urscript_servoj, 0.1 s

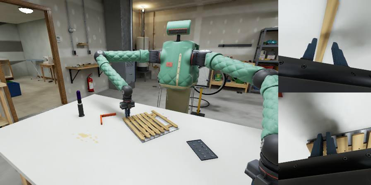R joints 95 49 -123 119 -103 63 14, 632 -219 26, 1 0 -100, -85 52 0, 9. L joints 80 44 -94 54 -90 76 150, 972 540 55, 0 0 -100, 65 76 0, 38. Torso joints 673. Base. Camera 1445 339 539, -83 -46 -31, -48 87 0
servoj([1.6532, 0.8531, -2.1418, 2.0750, -1.8002, 1.0955, 0.2444]) # right
rq_move(233) # right
servoj([1.3913, 0.7690, -1.6332, 0.9506, -1.5700, 1.3342, 2.6188]) # left
rq_move(167) # left
set_torso([0.673])
set_base([0.000, 0.000, 0.0000])

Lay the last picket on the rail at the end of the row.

servoj([1.6565, 0.8573, -2.1411, 2.0785, -1.7982, 1.0983, 0.2424]) # right
rq_move(232) # right
servoj([1.3853, 0.7666, -1.6332, 0.9470, -1.5707, 1.3283, 2.6179]) # left
set_base([0.000, 0.000, 0.0001])
